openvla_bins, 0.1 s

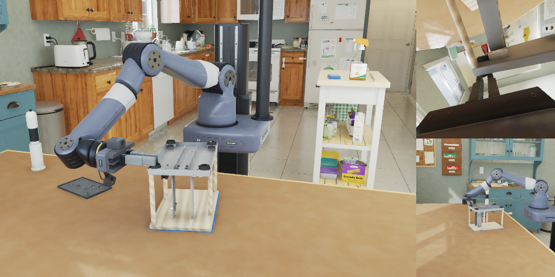R -135 51 926, 96 8 -27, 28 -27 92, 12. Base. Camera 484, 0 -96 -28

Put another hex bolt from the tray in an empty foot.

127 121 128 128 131 131 28 128 128 128
